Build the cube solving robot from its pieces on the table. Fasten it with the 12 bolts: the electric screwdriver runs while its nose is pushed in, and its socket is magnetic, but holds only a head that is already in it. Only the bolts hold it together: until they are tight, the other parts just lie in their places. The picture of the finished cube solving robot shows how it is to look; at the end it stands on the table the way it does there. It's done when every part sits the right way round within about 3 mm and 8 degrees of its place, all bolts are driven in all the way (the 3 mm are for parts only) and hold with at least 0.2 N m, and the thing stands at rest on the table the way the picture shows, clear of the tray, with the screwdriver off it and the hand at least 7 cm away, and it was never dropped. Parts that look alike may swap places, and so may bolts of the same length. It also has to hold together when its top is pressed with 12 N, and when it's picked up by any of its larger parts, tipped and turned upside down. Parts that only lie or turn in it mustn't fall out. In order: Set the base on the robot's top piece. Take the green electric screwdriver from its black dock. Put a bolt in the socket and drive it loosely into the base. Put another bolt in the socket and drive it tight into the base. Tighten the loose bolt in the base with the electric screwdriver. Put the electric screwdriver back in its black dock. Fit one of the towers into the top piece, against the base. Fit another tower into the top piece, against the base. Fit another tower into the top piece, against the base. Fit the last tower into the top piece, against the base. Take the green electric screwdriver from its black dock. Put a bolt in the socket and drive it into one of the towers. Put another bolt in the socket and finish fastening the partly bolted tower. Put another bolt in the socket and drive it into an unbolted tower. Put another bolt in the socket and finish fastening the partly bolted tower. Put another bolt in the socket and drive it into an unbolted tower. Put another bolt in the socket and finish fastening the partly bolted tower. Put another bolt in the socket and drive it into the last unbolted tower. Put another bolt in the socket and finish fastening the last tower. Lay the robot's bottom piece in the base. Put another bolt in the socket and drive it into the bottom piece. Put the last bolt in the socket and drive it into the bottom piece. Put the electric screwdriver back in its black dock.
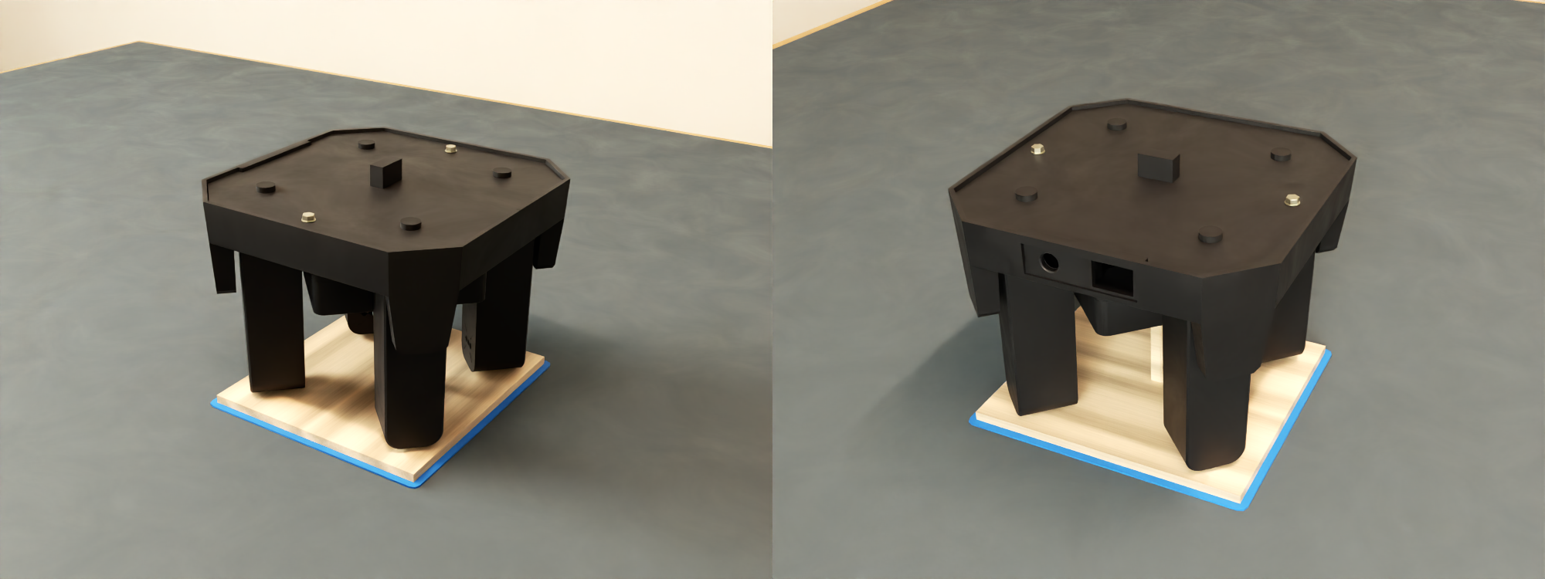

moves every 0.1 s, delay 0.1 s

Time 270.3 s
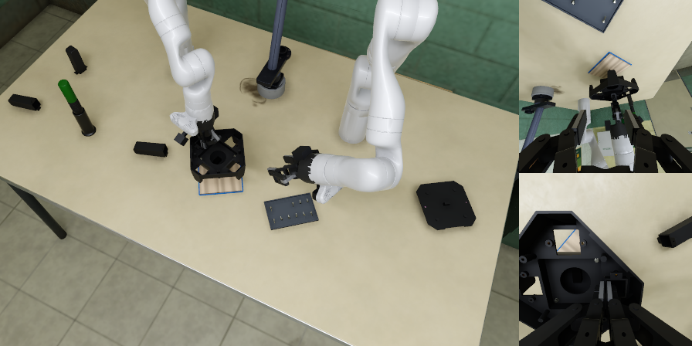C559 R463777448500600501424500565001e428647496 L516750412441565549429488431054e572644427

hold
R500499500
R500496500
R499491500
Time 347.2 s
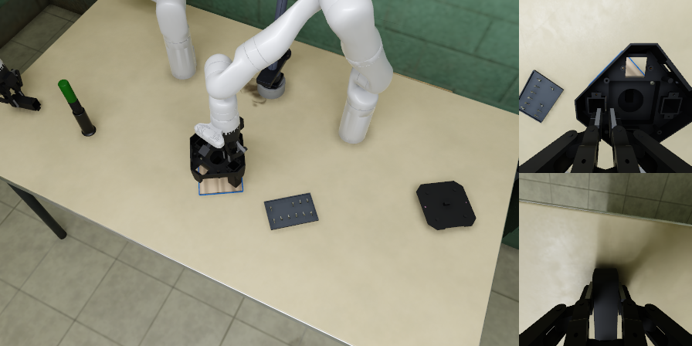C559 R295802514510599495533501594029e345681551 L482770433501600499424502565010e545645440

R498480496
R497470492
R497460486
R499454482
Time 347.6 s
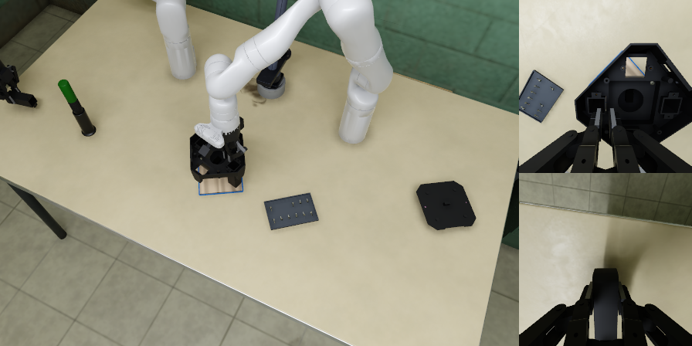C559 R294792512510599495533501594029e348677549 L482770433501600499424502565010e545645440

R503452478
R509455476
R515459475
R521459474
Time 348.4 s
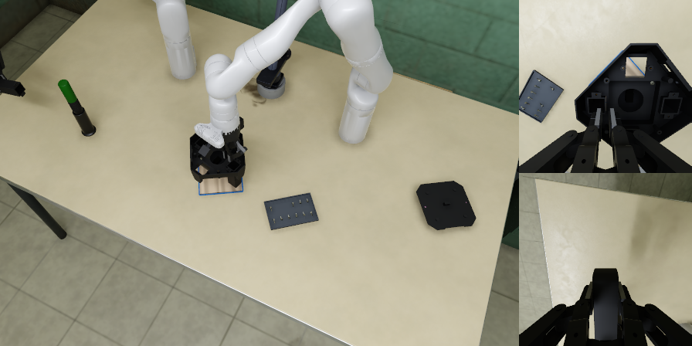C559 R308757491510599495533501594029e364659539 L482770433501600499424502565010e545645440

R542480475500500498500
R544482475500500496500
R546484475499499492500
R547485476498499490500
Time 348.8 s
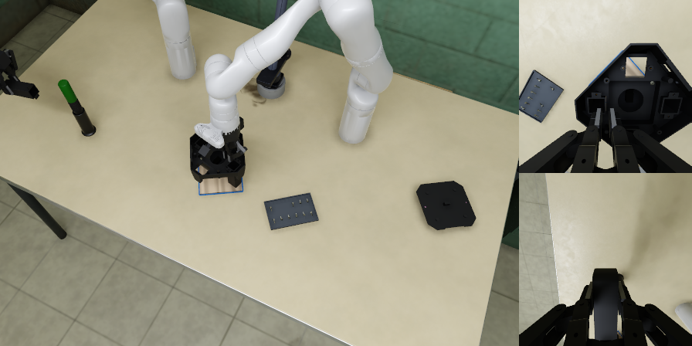C559 R327748480513599495533500594029e373653536 L482770433501600499424502565010e545645440

R549488478498500487500
R551490479497500485500 L501499500
R550492480497499484500 L504496502
R550493481497499484500 L508493504500502501500
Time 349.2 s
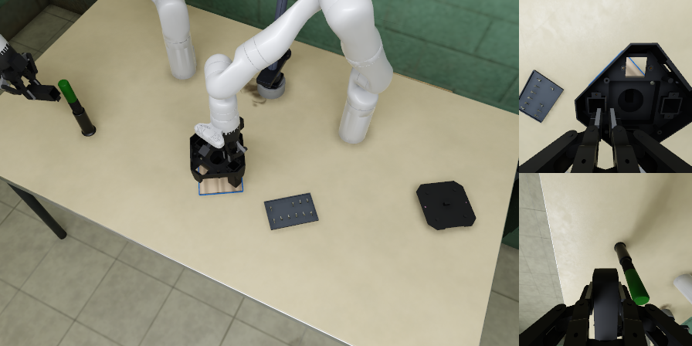C559 R348743470531595492532497595029e374652535 L482769433501600499424502565010e546645440

R551495481497499484500 L514486506501505502500
R550497481497500484500 L519481507502509503500
R551499481497500484500 L519477509502513505500
R551500482497500484500 L518476510503515506500
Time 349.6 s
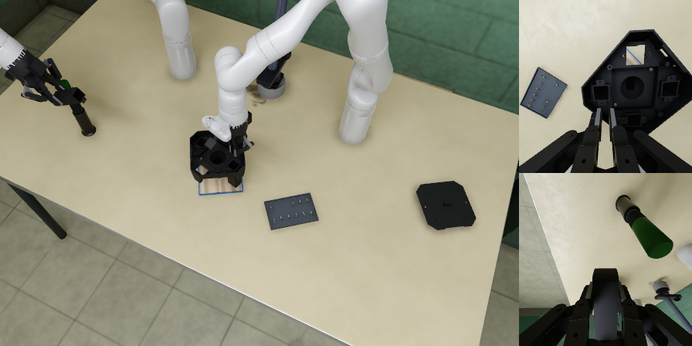C559 R370741462552585489530494595029e372654533 L488763436497600500430498572010e558639444

R552500482497500485500 L515475510503516507500
R551502483497500485500 L514476509502516506500e535491511
R551504485497499485500 L511476508502515506500
R550504486497500485500 L509476507502514506500
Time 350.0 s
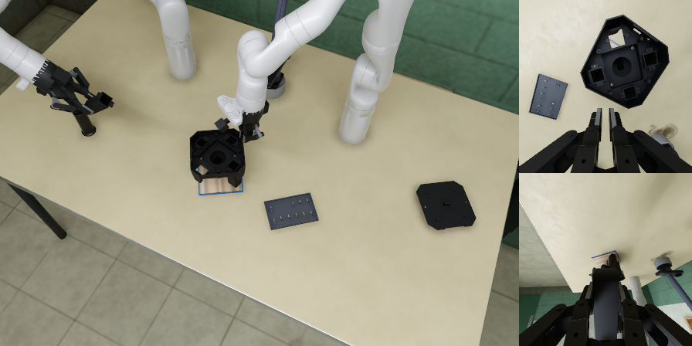C559 R393741454569571487528491596029e369657530 L495752440488599504450490586010e573634451

R550505487497500485500 L506475506501514506500
R548506488497500485500 L505474505501514506500e521495517
R548508489497501486500 L503474505501514506500e520497513
R550508489497501487500 L500474505501514507500
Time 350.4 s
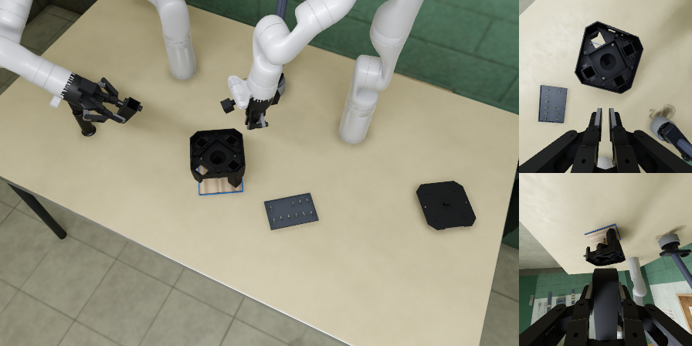C559 R415744449583554485525489596029e364662527 L498741442480598508470486594010e583632460

R552510491497500490500 L494473504501516508500
R553511492498500493500 L488473503500518509504
R553513493499501496500 L477475501499519510500
R552515493499501498500 L467480499498519511500
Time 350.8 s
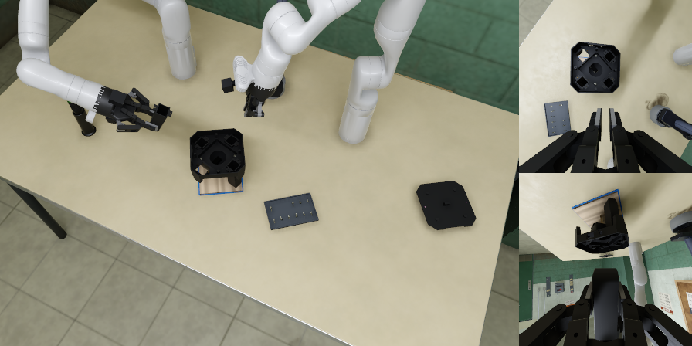C559 R438748445589542484523488597029e362667519 L495730444471595513496485599010e586631463

R546516495 L460490495498517509500
R540514496 L458500496499513507500
R529510497 L464507495500507505500
R520506498 L474509497500503503500
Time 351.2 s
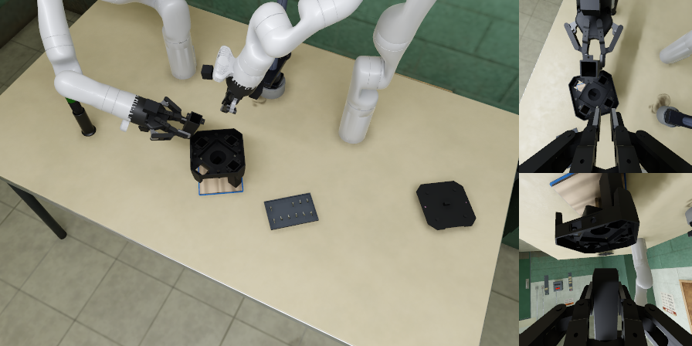C559 R458754443590541484523488597029e364670511 L476727442463591519521488597014e580636444

R510504499 L485509498
R503502500 L493506499
L498503499
hold
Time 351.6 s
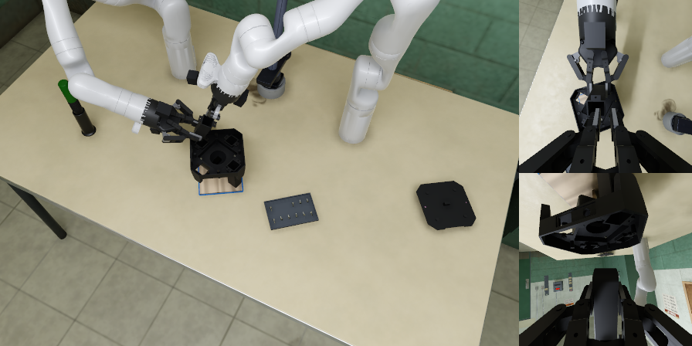C559 R461755443590541483524488596029e364671510 L472730441462591519522488597014e577637440

hold
hold
hold
hold
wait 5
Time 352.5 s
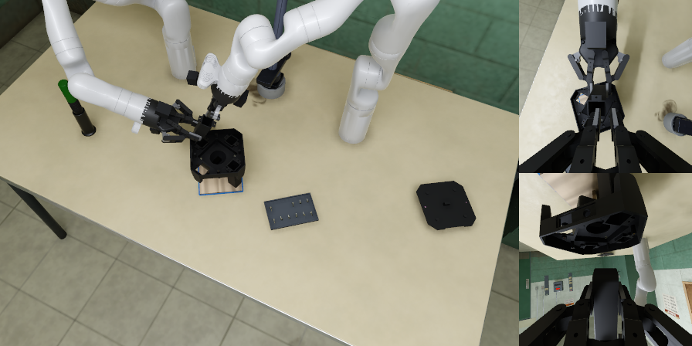C559 R461755443590541483524488596029e364671511 L472730441462591519521489597014e577637441

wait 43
L500501500
L499503500499500500500
L499505501
L499507502
L498508501499500501500
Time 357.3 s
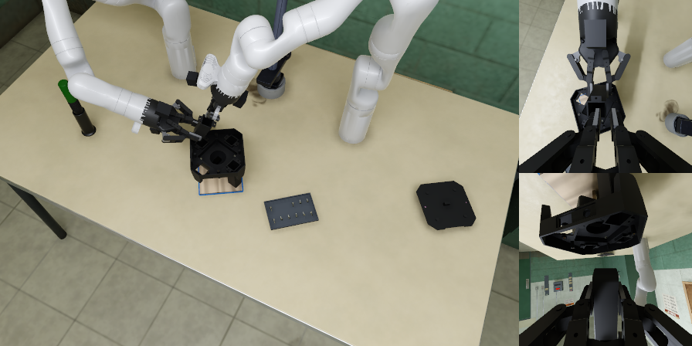C559 R461755443590541483524488596029e364671511 L472732442462591518521489597014e576637440

L498508501
L498507501
L498506501
L499504501
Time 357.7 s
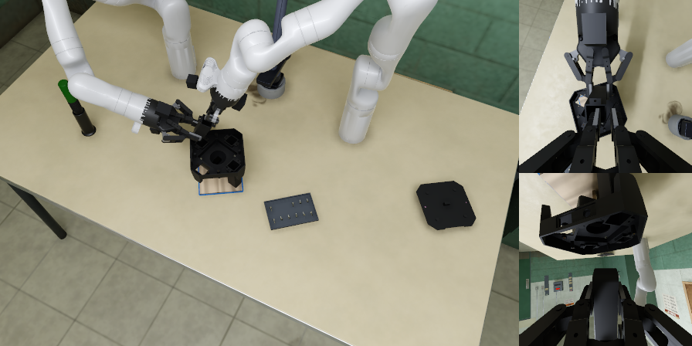C559 R461755443590541483524488596029e364671510 L471735442461591518522490597014e575638440

hold
hold
L499500500500500500486
hold
hold
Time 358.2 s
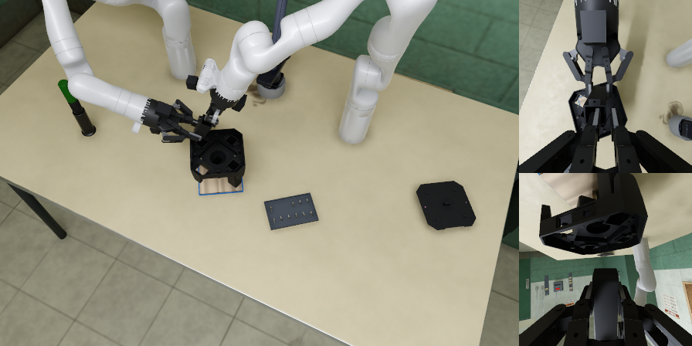C559 R461755443590541483524488596029e364671511 L471736442461591518522490597014e575638439

hold
hold
hold
hold
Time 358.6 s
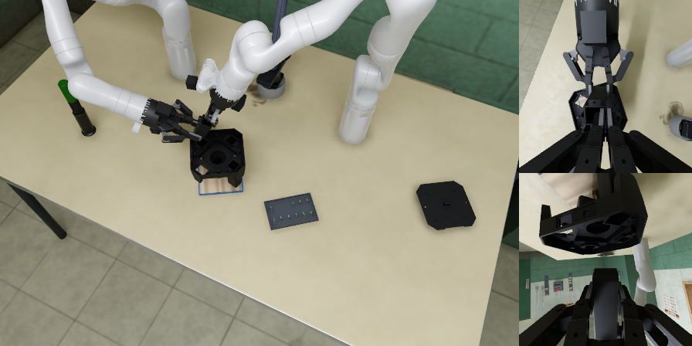C559 R461755443590541483524488596029e364671510 L471736442461591517522490597001e575638439

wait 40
R500500500500500500525
hold
hold
hold
hold
hold
hold
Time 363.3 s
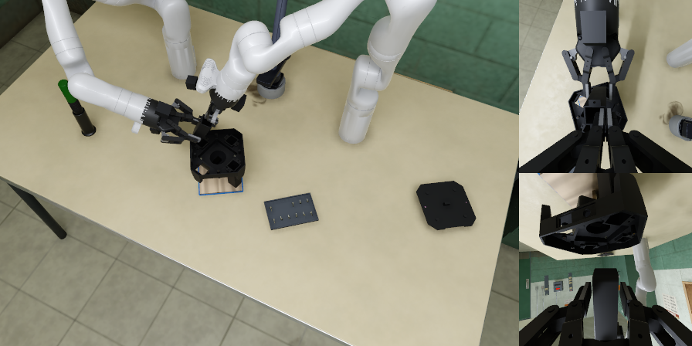C559 R461755443590541483524488596054e364671511 L471736442461591518522490597001e575638439

hold
hold
R498499500
R494497501
R487494503
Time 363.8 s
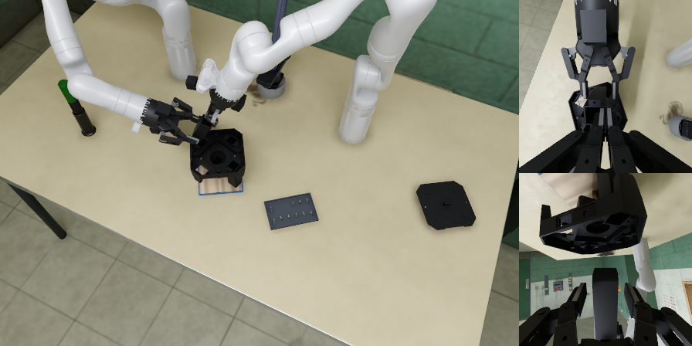C559 R460754443590541483524488596054e364670511 L471736442461591518522490597001e575638439

R481491505
R474488505500500501500
R467485507501500503500
R462484509502500508500 L500501499499501499500
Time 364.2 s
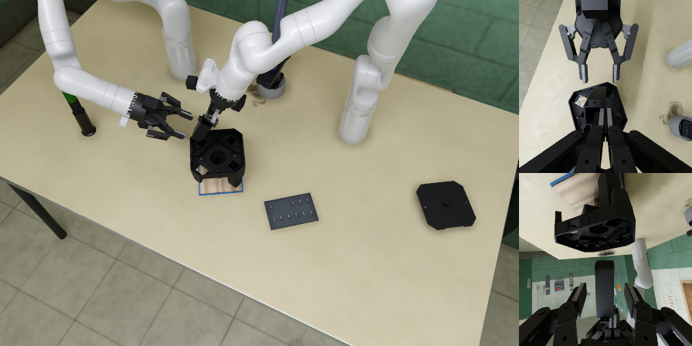C559 R449750446589543483524488596054e364666519 L471736442461591518522490597001e575638439

R460485511503499513500 L499503496498503498500
R460486514504498520500 L497505493495506496500
R458487517506499526500 L495506490492510493500
R459487518507499530500 L493507488490514490500
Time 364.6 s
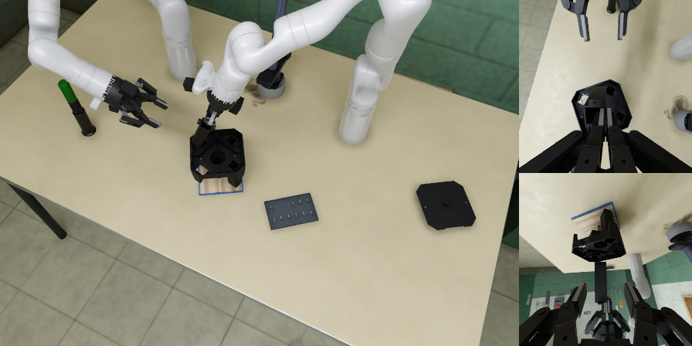C559 R431743452573566486527490596054e380649529 L469738440468594515530495595001e569640436

R458488519507498532500 L493509486488517488500
R458487520507498533500 L493511486488519487500
R456488521507498533500 L493512487489519486500
R457489521507498532500 L494515488491516488500
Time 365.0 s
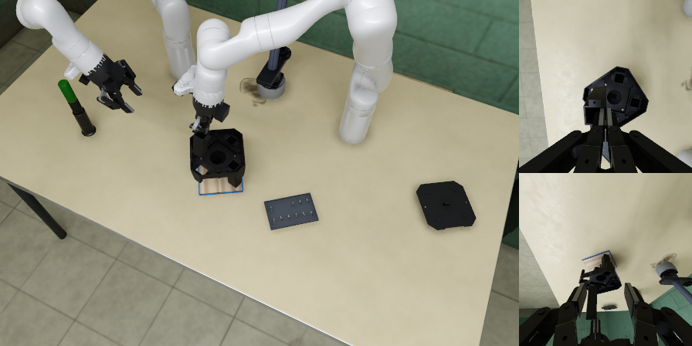C559 R410738461530595496529494596054e403637535 L466743433491600504557502582001e552647431

R456490520508499532500 L494516491493512491500
R457491519508499532500 L496516494496507494500
R457493518507498531504 L498514497498503497500e488509494
R460496519506498529500 L499510499
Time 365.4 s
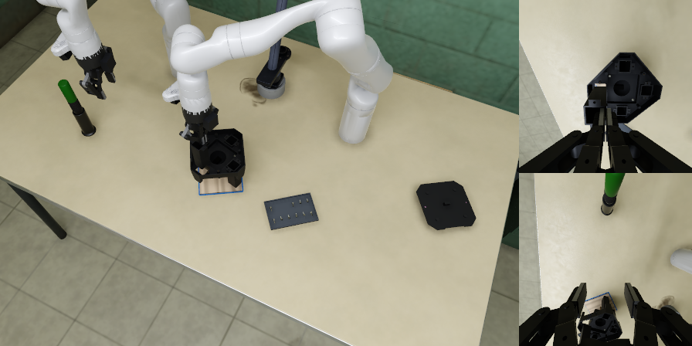C559 R391734470487599507530497595054e415633538 L465749431499600499564501577001e542652429

R462499519506499528500 L500506500
R463502518505499524500
R463506518504499519500 L500502499
R467510516503499514500 L500501500
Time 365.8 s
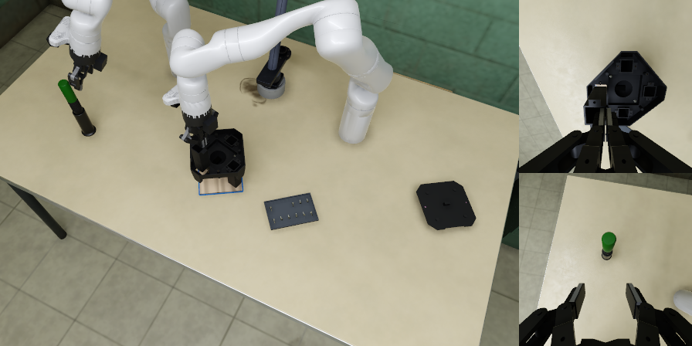C559 R377735477460591513530500596058e419632538 L464750431499600499564501577001e542653428

R471514513502499508500
R478514509501499504500
R485511506
R494506502
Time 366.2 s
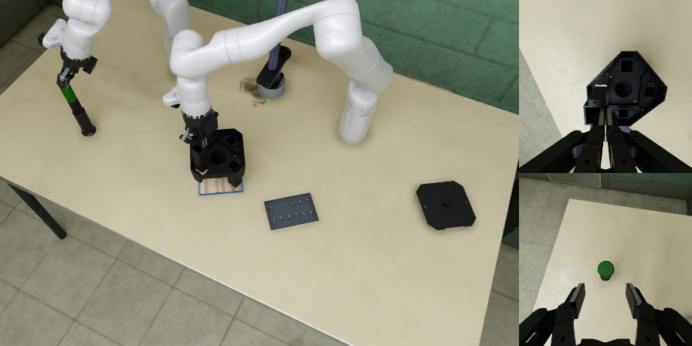C559 R367740481453587514529500596058e418633537 L464751431499600499564501577001e542653428

R498503501
hold
hold
hold
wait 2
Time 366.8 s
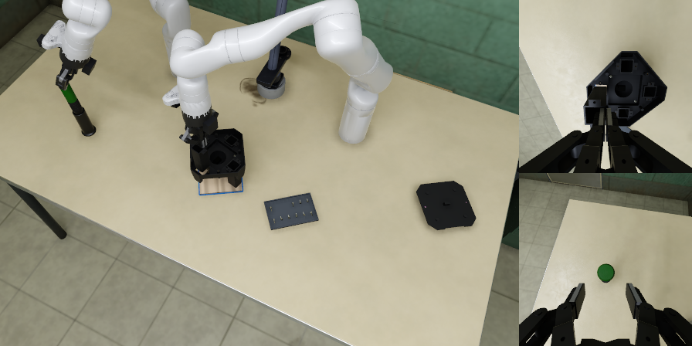C559 R366741482452587514529501596058e418633537 L464750431499600499564501577001e541653428

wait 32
L500501499
L500503499
L500504499
L500504499
L500504500
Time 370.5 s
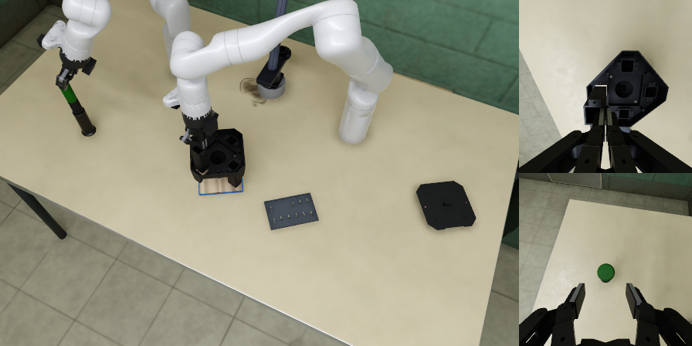C559 R366741482452587514529501596058e418633537 L464752430499600499564501577001e541653428

L501504500
L500502500
hold
L500500500
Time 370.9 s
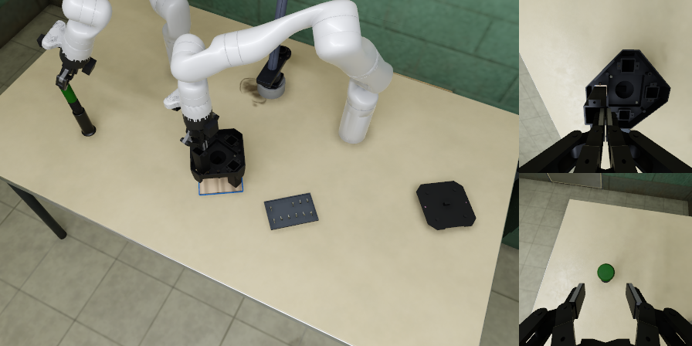C559 R366741482452587514529501596058e418633537 L465753430499600499564501577001e541653427

hold
L500500500
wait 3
L500502500
L500507500
L501514500
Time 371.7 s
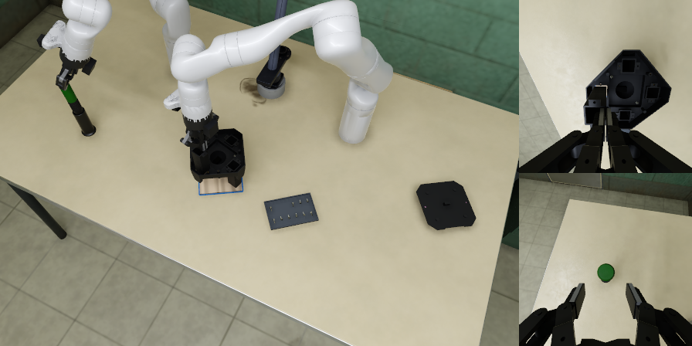C559 R366741482452587514529501596058e418633537 L464754430499600499564501577001e541654427

L501521501
L500524501
L500526501
L500526501
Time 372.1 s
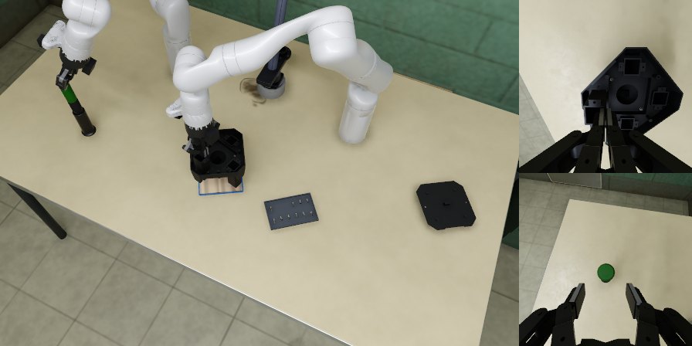C559 R366741482452587514529501596058e418633537 L465764431499600499564501577001e538656425

L500526501
L500523501
L500519501
L500513500
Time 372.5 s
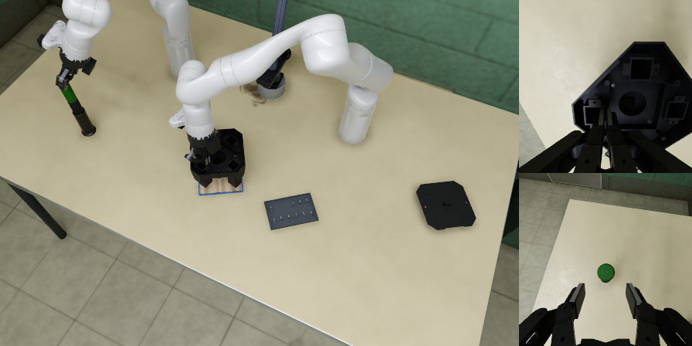C559 R366741482452587514529501596058e418633537 L465774431499600499564502577001e535659424

L500507500
L500502500
hold
hold
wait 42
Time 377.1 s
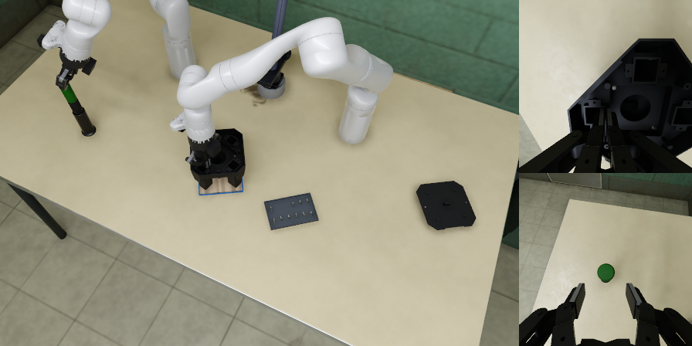C559 R366741482452587514529501596058e418633537 L465776431499600499564501577001e534660423

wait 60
L500500500500500500514
L500500500500500500504
hold
hold
L500499500
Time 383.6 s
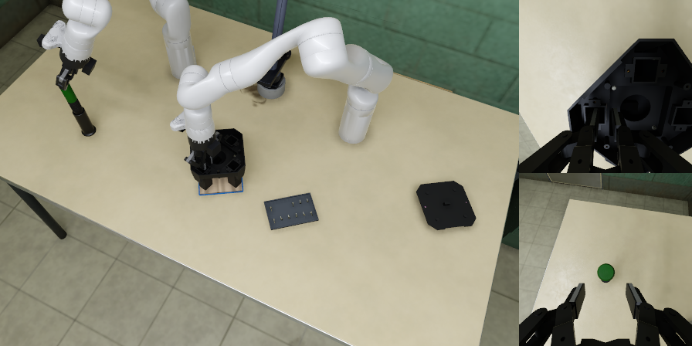C559 R366741482452587514529501596058e418633537 L465776431499600499564501577010e534660423

L500496500
L501489500
L502481499
L505476498500497500500
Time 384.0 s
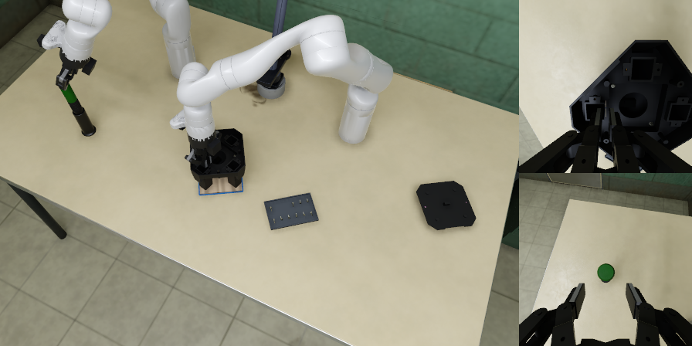C559 R366741482452587514529501596058e418633537 L465772431499600499564502577010e536658424

L510474495500492500500
L515476491500485500500
L520483488501477499500e520487505
L522491488501472499500
